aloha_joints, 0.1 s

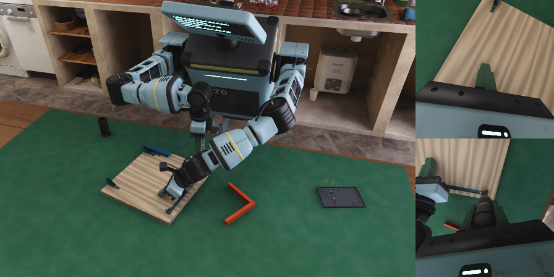R joints 122 19 -83 109 -88 98 -10, 429 -34 151, 1 -4 -100, -98 -18 0, 35. L joints 122 0 -120 61 -32 34 -62, 587 -130 29, 0 -67 -74, -100 0 -1, 0. Torso joints 345. Base. Camera 1317 261 889, -76 -23 -60, -27 96 -1
[2.137, 0.007, -2.097, 1.062, -0.558, 0.600, -1.084, 0.00, 2.126, 0.331, -1.450, 1.900, -1.531, 1.718, -0.175, 0.32, 0.345, 0.000, 0.000, 0.000]

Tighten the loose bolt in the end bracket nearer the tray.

[2.132, 0.002, -2.100, 1.055, -0.559, 0.606, -1.084, 0.00, 2.121, 0.330, -1.456, 1.899, -1.539, 1.716, -0.175, 0.23, 0.344, 0.000, 0.000, 0.000]
